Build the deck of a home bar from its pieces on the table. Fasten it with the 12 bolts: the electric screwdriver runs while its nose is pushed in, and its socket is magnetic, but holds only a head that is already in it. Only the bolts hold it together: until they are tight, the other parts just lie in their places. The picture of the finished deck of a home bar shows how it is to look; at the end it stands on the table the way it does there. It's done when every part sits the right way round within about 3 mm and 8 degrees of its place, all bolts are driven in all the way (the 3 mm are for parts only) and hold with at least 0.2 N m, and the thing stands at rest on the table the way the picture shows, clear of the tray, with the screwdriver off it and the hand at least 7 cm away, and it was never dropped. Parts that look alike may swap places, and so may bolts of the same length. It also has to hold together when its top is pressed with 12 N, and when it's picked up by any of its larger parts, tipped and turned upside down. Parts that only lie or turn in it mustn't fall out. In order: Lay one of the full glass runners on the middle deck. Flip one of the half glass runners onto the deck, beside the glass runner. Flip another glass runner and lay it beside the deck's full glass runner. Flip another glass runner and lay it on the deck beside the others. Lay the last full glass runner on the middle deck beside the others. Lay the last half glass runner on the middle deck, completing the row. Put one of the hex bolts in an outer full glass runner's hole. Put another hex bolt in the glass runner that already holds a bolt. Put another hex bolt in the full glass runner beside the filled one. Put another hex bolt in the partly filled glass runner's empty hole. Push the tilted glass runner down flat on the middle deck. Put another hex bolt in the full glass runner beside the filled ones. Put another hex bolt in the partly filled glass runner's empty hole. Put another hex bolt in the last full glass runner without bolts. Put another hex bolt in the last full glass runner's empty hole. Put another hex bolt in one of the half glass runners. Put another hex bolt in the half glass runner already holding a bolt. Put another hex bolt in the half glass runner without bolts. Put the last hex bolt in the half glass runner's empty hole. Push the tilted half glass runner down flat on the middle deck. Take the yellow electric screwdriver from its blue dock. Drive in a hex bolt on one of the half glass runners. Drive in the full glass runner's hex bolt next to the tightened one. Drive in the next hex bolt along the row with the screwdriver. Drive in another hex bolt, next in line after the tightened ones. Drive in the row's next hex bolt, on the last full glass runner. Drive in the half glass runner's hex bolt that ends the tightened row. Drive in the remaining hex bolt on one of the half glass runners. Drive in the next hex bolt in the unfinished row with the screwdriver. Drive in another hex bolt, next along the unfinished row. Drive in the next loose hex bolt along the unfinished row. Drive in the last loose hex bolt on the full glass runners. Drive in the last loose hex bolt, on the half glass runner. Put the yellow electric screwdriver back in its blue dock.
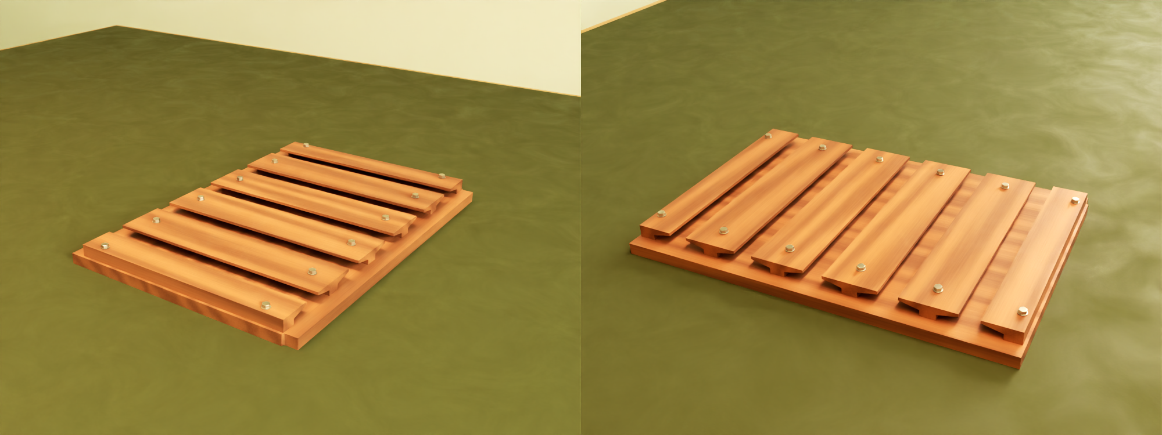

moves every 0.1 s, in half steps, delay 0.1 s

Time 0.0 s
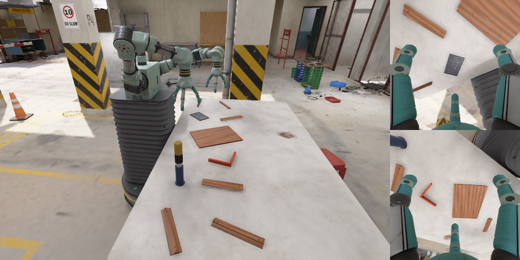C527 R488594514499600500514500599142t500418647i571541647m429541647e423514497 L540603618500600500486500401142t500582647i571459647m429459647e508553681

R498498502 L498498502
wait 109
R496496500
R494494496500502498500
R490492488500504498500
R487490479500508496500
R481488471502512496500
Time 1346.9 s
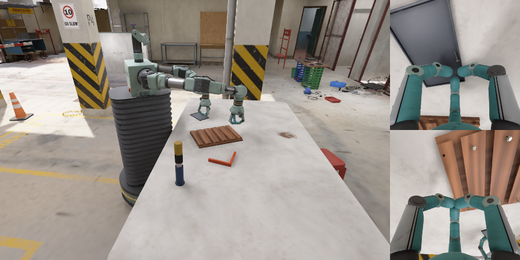C527 R571652567498600510410494543000t500491632i507503631m493503631e510575533 L522668642499600499562501578012t500514632i512493633m488493632e475589690

R518516443488500498500
R518516449490500500500
R516518455492500500500
R514518460492500500500i496500497
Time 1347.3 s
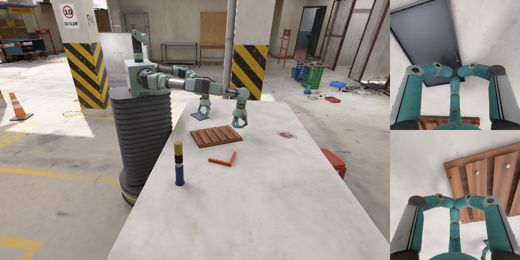C527 R575655558499600504410497543000t500491632i507503631m493503631e510577534 L522668642499600499562501578012t500514632i512493633m488493632e475589690

R509518466
R505518472494500498500
R503516482
R500514488
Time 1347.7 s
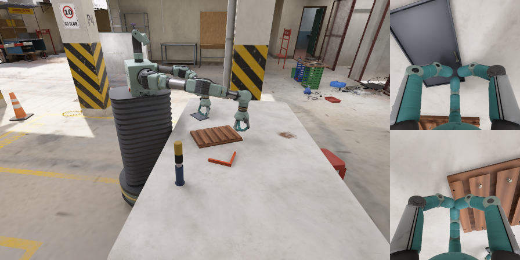C527 R577659552499600501410499543000t500491632i506504630m493503631e511579536 L522668642499600499562501578012t500514632i512493633m488493632e475589690

R498512496i497498498
R498510498
R496506502
R496502502
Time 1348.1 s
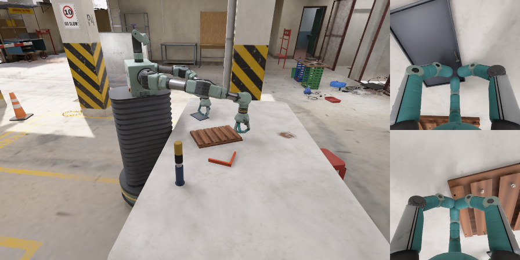C527 R578661551499600500410500543000t500491632i506504630m493503631e511581536 L522668642499600499562501578012t500514632i512493633m488493632e475589690

hold
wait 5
Rm504499498
R496498502
R494502502
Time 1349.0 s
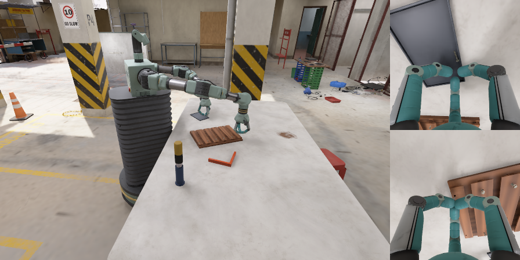C527 R578662551500600500410500543000t500491632i506504630m493503631e511581537 L522668642499600499562501578012t500514632i512493633m488493632e475589690

R494506504
R494508504i497498497
R494506502
hold
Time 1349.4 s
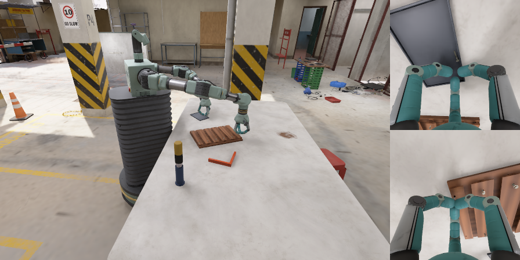C527 R577663551500600500410500543000t500491632i506504631m493503631e511582537 L522668642499600499562501578012t500514632i512493633m488493632e475589690

hold
Ri497497497
hold
R496496502
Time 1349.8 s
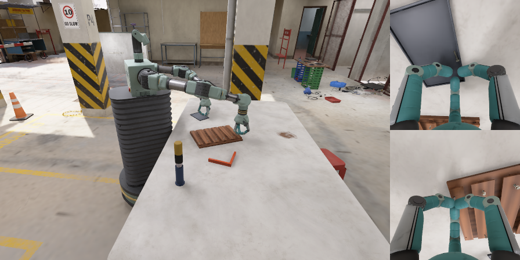C527 R577664552500600500410500543000t500491632i507503630m493503631e511582537 L522668642499600499562501578012t500514632i512493633m488493632e475589690

hold
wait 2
R496500500
R496504500
hold
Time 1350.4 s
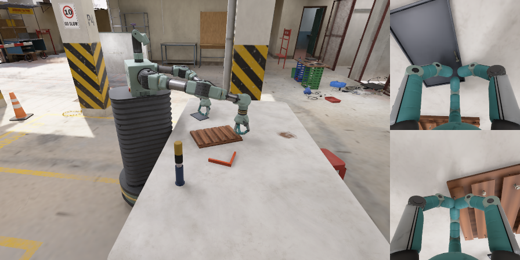C527 R577664552500600500410500543000t500491632i507503630m493503631e511582537 L522668642499600499562501578012t500514632i512493633m488493632e475589690

hold
hold
Rt500503498i498500499m502499499
Ri498500500
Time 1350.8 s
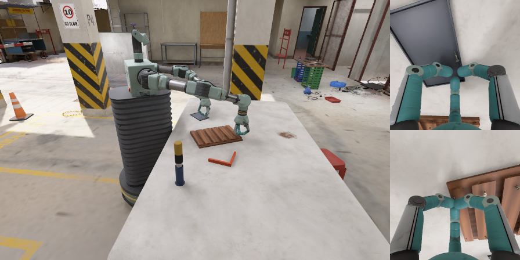C527 R577665551500600500410500543000t500491632i506502630m495503630e511583537 L522668642499600499562501578012t500514632i512493633m488493632e475589690

Ri497500500
Rt500503498i497498498m503498498
Rt500504498i496498497
R496494502t500504498i495497497m505497497
